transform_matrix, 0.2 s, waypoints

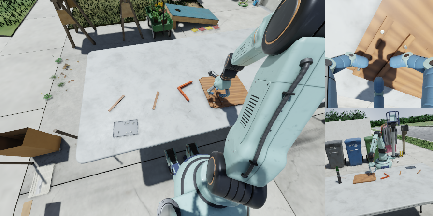R 370 -258 59, 0 -9 -100, -5 -100 9, 40, tips 0 -28 133, 24 14 132, -24 14 133. Base. Head -14 62. Camera 41 194 650, 46 -11 -88, -24 -97 0
matrix: 0.999 -0.049 -0.002 0.370 -0.049 -0.995 -0.087 -0.258 0.003 0.087 -0.996 0.059; gripper: 0.040; thumb: 0.000 -0.028 0.133; index: 0.024 0.014 0.132; middle: -0.024 0.014 0.133
base: 0.000 0.000 0.000
head: -0.245 1.081

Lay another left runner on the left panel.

matrix: 0.999 0.050 -0.004 0.382 0.050 -0.997 -0.064 -0.157 -0.007 0.063 -0.998 0.070; gripper: 0.044; thumb: 0.000 -0.030 0.133; index: 0.026 0.015 0.132; middle: -0.026 0.015 0.133
base: -0.001 0.000 0.000
head: -0.247 1.079
